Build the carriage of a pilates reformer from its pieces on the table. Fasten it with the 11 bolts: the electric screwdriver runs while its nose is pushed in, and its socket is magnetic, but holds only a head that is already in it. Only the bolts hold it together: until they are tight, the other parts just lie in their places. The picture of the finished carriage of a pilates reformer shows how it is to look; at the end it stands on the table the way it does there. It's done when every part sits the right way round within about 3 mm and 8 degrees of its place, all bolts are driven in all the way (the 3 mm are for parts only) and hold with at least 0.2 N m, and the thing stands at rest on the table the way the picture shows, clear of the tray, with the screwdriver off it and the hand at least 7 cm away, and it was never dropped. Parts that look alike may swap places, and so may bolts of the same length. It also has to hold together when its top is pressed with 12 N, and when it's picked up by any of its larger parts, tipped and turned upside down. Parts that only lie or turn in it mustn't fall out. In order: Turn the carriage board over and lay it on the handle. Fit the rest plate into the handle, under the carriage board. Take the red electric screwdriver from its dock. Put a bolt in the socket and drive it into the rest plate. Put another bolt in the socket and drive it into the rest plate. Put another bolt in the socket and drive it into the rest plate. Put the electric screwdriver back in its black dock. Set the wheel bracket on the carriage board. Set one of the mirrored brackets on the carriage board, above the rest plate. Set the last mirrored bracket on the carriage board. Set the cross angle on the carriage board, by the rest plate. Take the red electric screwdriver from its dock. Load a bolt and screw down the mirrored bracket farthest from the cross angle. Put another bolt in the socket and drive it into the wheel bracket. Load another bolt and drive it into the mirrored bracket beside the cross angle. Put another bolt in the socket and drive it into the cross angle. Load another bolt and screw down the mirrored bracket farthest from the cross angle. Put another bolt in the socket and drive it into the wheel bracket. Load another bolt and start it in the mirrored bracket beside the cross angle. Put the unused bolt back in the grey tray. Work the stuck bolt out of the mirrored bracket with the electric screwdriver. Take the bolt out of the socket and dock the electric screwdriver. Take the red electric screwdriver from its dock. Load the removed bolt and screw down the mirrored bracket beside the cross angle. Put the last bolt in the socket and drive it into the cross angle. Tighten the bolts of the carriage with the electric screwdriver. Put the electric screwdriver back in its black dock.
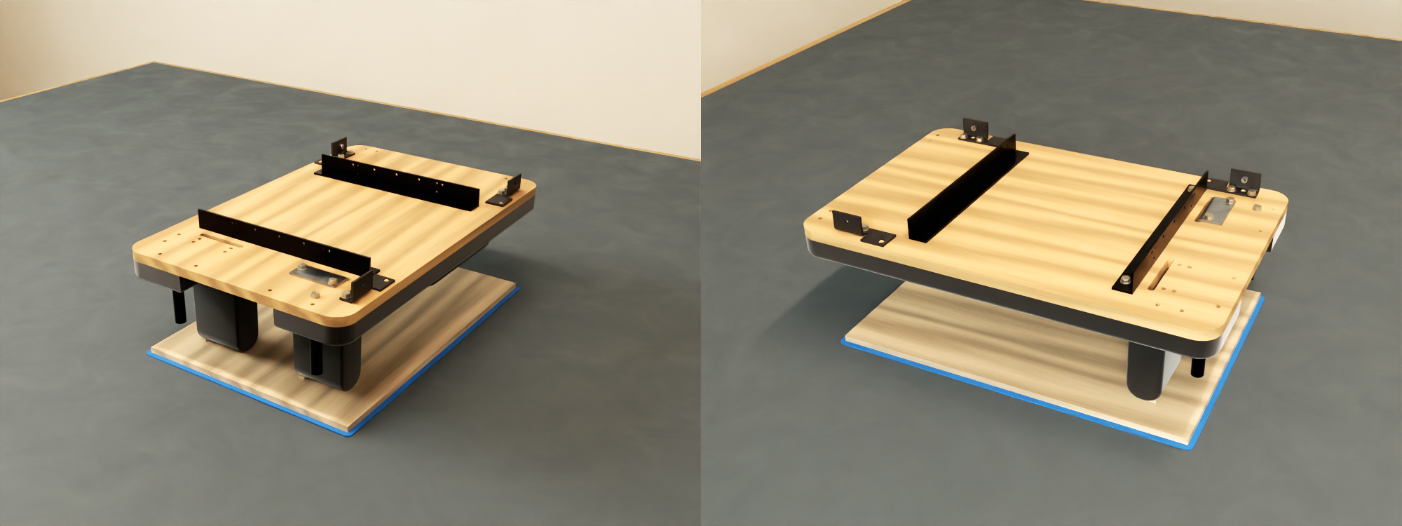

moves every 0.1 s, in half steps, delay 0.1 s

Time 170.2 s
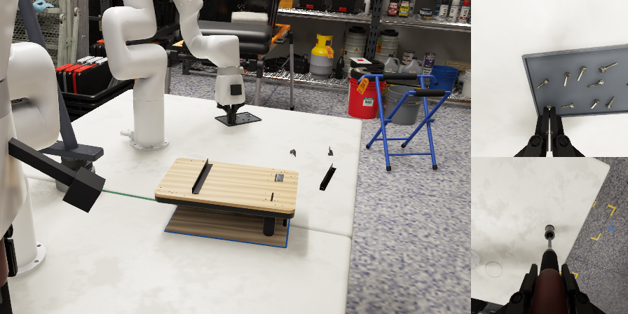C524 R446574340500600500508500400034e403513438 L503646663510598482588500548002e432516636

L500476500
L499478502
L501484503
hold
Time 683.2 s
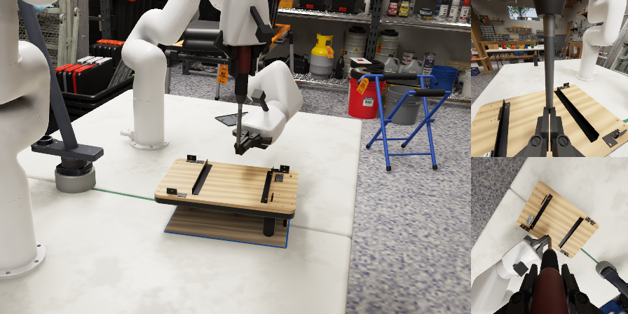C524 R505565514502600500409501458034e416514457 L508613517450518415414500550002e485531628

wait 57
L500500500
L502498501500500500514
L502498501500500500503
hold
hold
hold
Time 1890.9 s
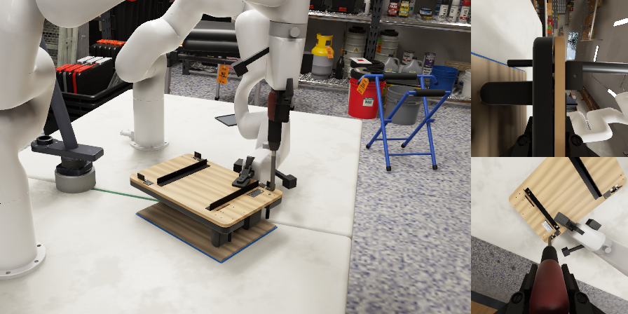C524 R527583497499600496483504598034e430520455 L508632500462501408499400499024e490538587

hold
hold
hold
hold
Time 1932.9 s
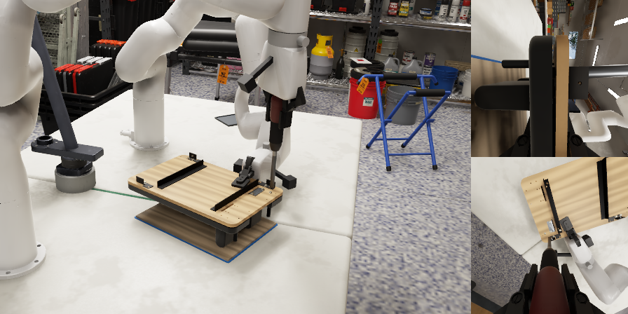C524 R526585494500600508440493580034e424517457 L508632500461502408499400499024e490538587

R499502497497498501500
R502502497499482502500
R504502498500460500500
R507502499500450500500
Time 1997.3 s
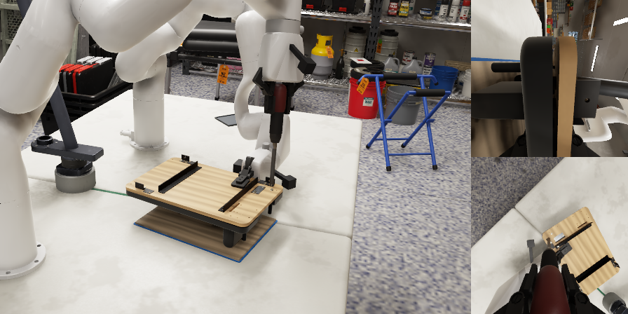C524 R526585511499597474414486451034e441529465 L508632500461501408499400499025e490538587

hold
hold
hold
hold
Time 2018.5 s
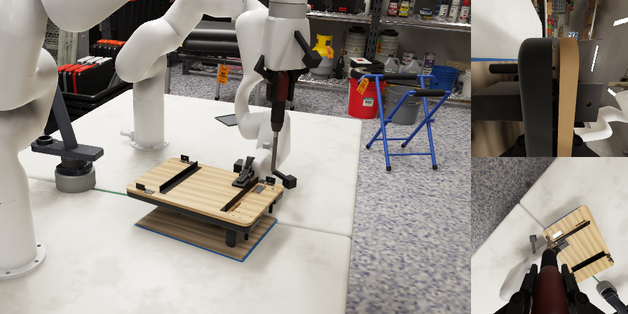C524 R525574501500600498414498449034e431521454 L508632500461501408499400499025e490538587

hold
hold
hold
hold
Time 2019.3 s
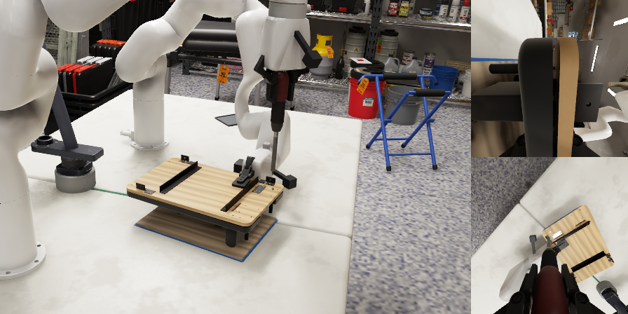C524 R525574501500600498414498449034e431521454 L508632500461501408499400499025e490538587

hold
hold
hold
hold
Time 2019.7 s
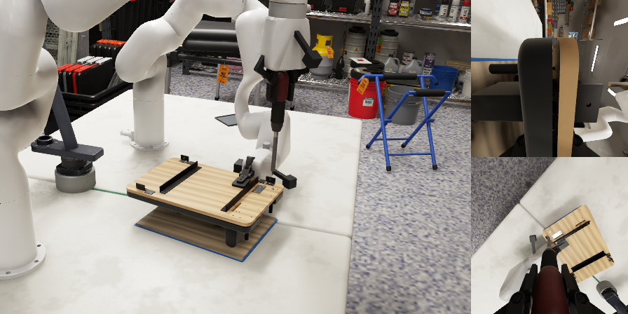C524 R525574501500600498414498449034e431521454 L508632500461501408499400499025e490538587

hold
hold
hold
hold
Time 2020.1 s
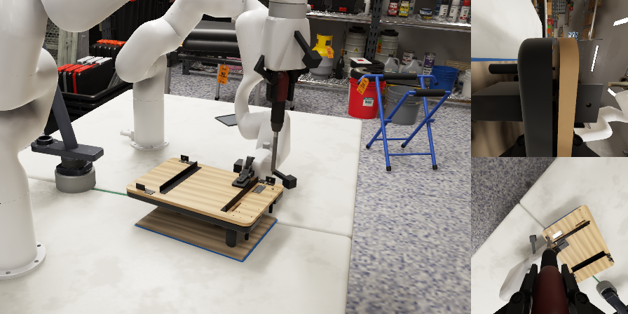C524 R525574501500600498414498449034e431521454 L508632500461501408499400499025e490538587

hold
hold
hold
hold
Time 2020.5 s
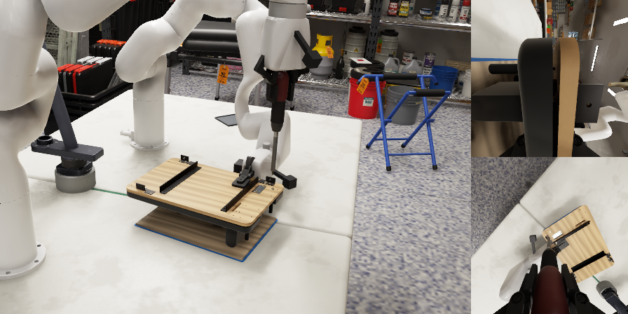C524 R525574501500600498414498449034e431521454 L508632500461501408499400499025e490538587

hold
hold
hold
hold
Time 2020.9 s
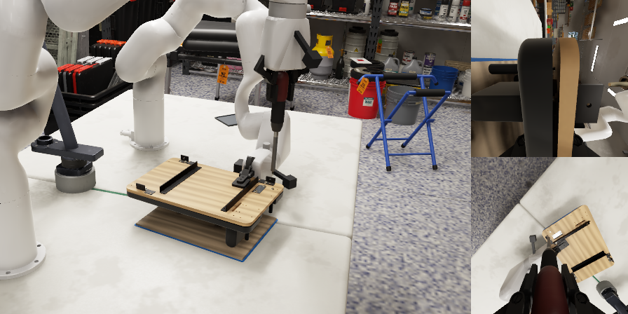C524 R525574501500600498414498449034e431521454 L508632500461501408499400499025e490538587

hold
hold
hold
hold
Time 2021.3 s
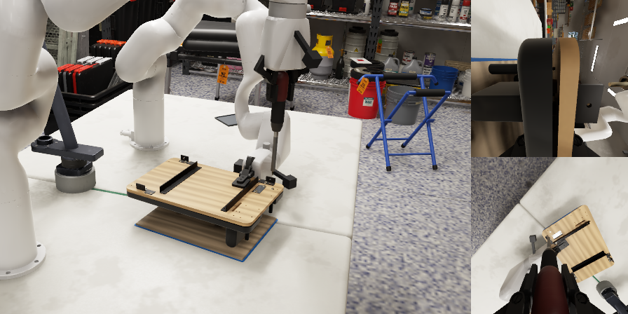C524 R525574501500600498414498449034e431521454 L508632500461501408499400499024e490538587

hold
hold
hold
hold
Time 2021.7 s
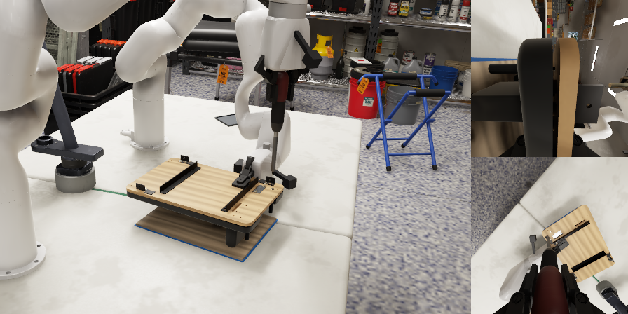C524 R525574501500600498414498449034e431521454 L508632500461501408499400499024e490538587

hold
L491510495
L493506496505498499500
L495502497503498499500
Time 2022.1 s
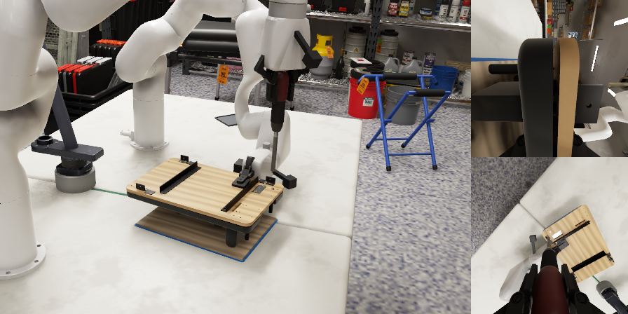C524 R525574501500600498414498449034e431521454 L508632500461501408500400499024e490538587

L496498500501500498500
L497498501499500497526
hold
hold
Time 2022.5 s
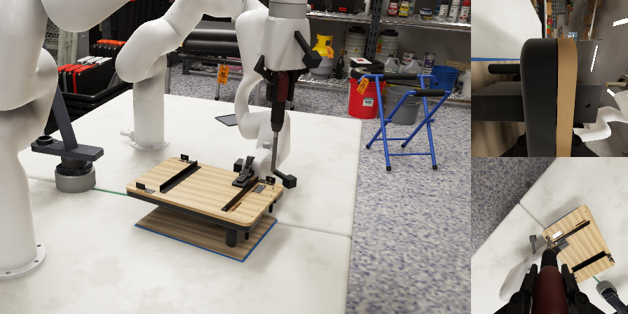C524 R525574501500600498414498449034e431521454 L508632500461501408499400499029e490538588

hold
hold
hold
hold
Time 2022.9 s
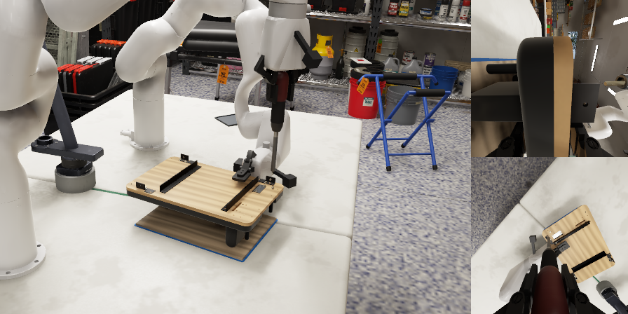C524 R525574501500600498414498449034e431521454 L508631500461501408499400499050e490538588

hold
hold
hold
L499500502
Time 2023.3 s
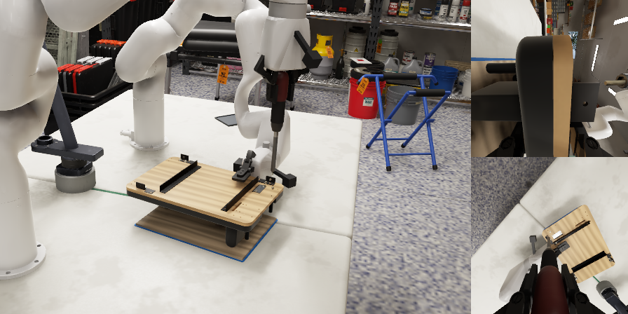C524 R525574501500600498414498449034e431521454 L508631500461501408499400499050e489538588

L503500506
L508500514
L514500524500498500500
L515500534
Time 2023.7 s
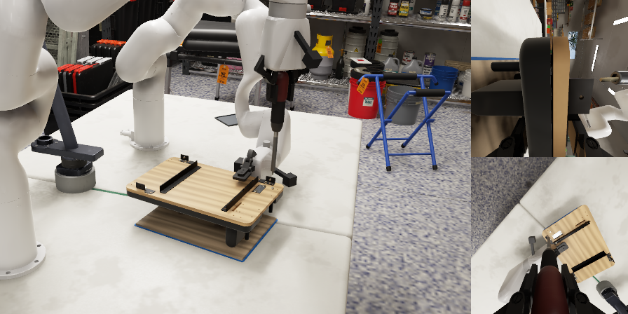C524 R525574501500600498414498449034e431521454 L509632503462501408499400499050e490537589

L519500543
L522500550
L523498552
L520496546e503500511
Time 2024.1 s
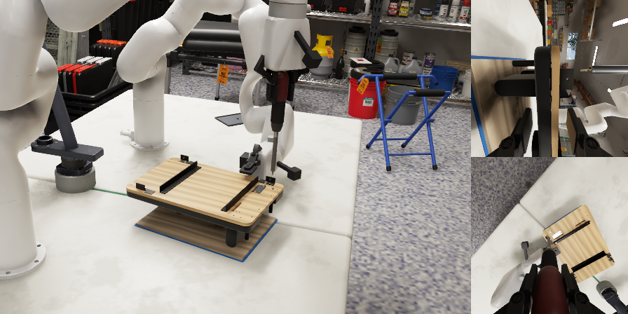C524 R525574501500600498414498449034e431521454 L513631513462501408499400499050e491537593

L519498539
L508500523
hold
L502500504
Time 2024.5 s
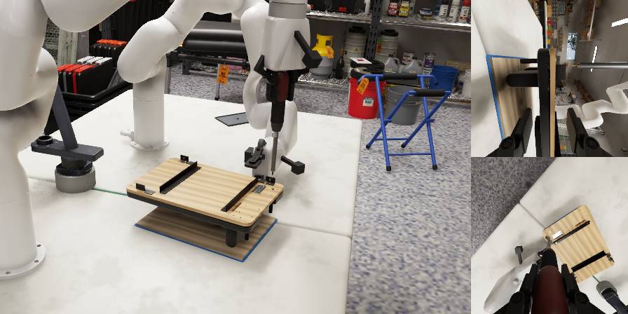C524 R525574501500600498414498449034e431521454 L515631519462501408499400499050e491537594

hold
L500500500
hold
hold
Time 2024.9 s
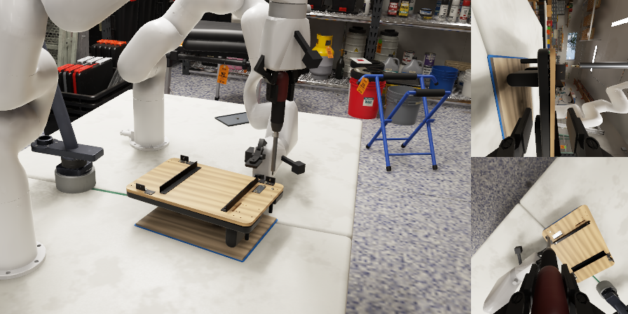C524 R526574501500600498414498449034e431521454 L515631519462501408499400499050e491537594

hold
hold
hold
hold
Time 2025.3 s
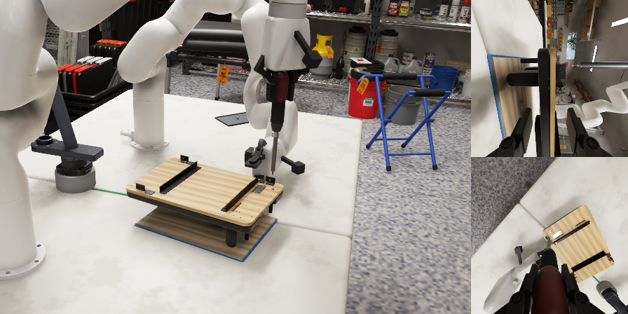C524 R525574501500600498414498449034e431521454 L515631519462501408499400499050e491537594

hold
hold
hold
hold
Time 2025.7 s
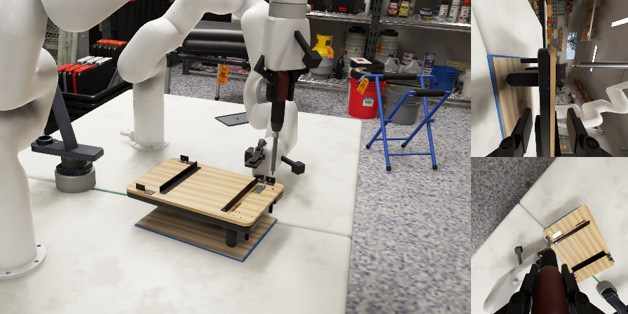C524 R525574501500600498414498449034e431521454 L515631519462501408499400499050e491537594

hold
hold
hold
hold
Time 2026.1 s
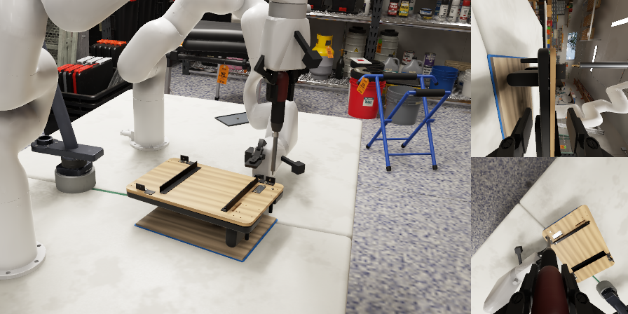C524 R525574501500600498414498449034e431521454 L515631519462501408499400499050e491537594

hold
hold
hold
hold
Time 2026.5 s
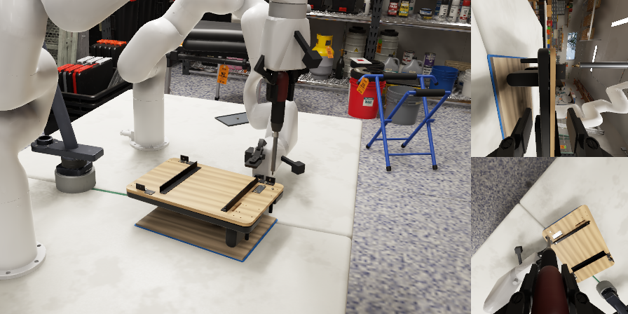C524 R525574501500600498414498449034e431521454 L515631519462501408499400499050e491537594

hold
hold
hold
hold
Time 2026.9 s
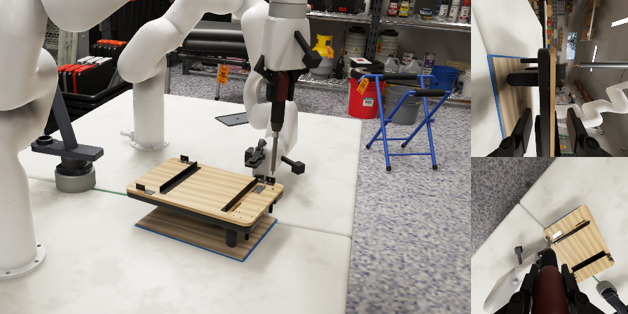C524 R525574501500600498414498449034e431521454 L515631519462501408499400499050e491537594

hold
hold
hold
hold
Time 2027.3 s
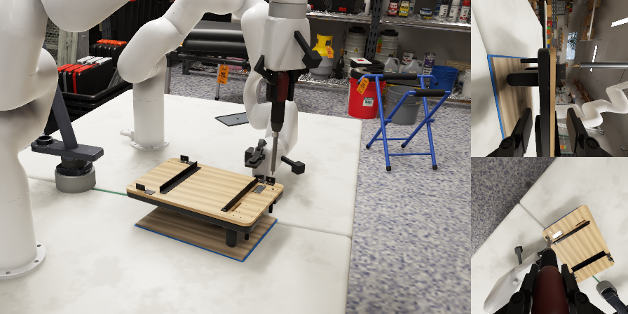C524 R525574501500600498414498449034e431521454 L515631519462501408499400499050e491537594

hold
hold
hold
hold
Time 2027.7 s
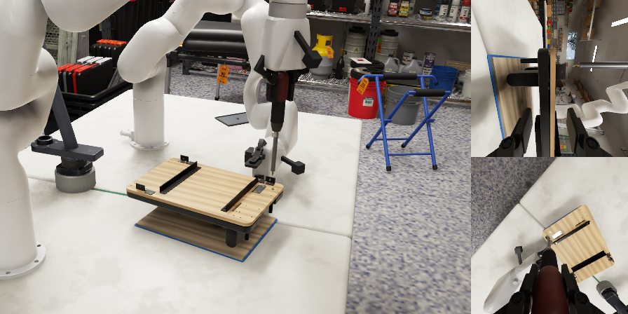C524 R525574501500600498414498449034e431521454 L515631519462501408499400499050e491537594

hold
hold
hold
hold
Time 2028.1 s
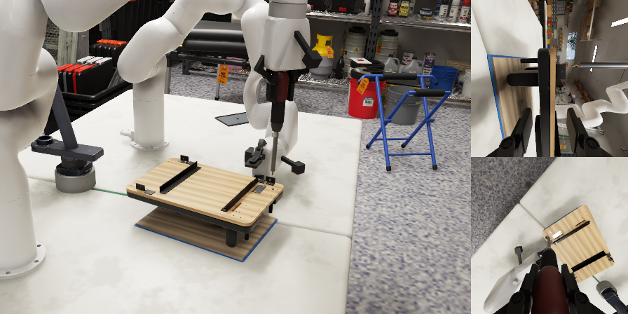C524 R525574501500600498414498449034e431521454 L515631519462501408499400499050e491537594

hold
hold
hold
hold
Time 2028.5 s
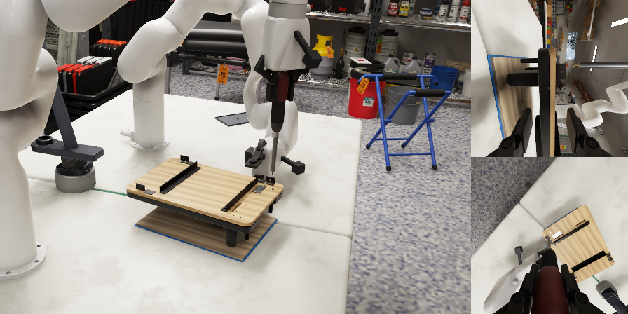C524 R525574501500600498414498449034e431521454 L515631519462501408499400499050e491537594

hold
hold
hold
hold
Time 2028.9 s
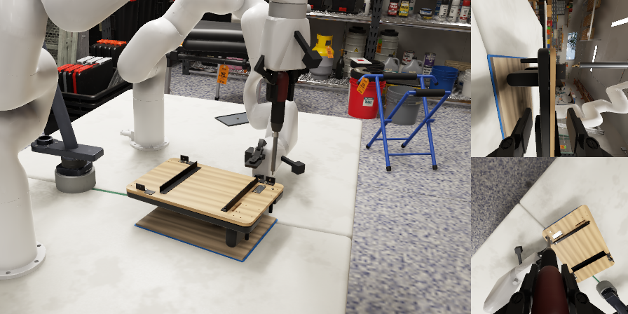C524 R525574501500600498414498449034e431521454 L515631519462501408499400499050e491537594

hold
hold
hold
hold
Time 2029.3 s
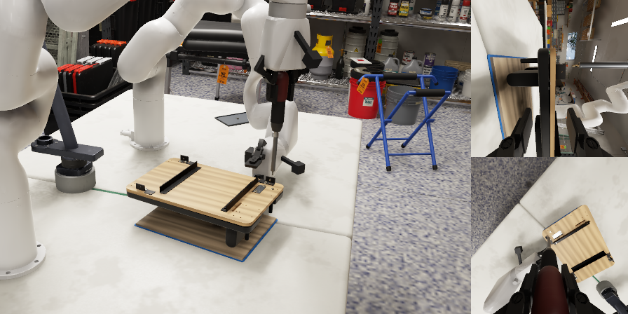C524 R525574501500600498414498449034e431521454 L515631519462501408499400499050e491537594

hold
hold
hold
hold
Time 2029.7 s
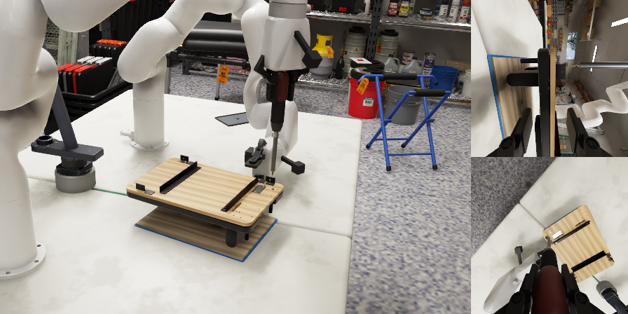C524 R525574501500600498414498449034e431521454 L515631519462501408499400499050e491537594

hold
hold
hold
hold
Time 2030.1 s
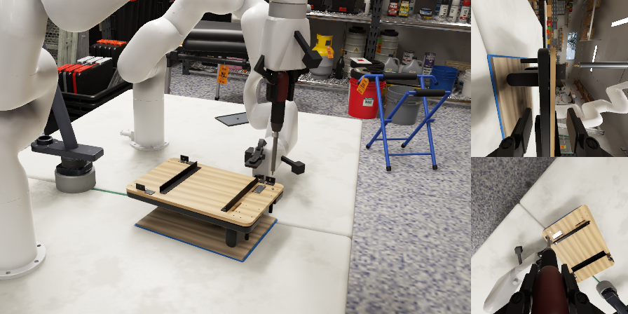C524 R525574501500600498414498449034e431521454 L515631519462501408499400499050e491537594

hold
hold
hold
hold
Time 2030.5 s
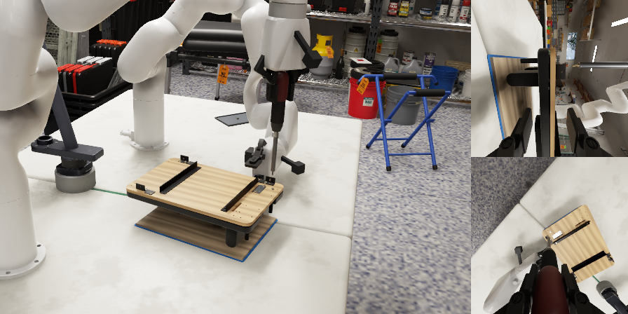C524 R525574501500600498414498449034e431521454 L515631519462501408499400499050e491537594

hold
hold
hold
hold
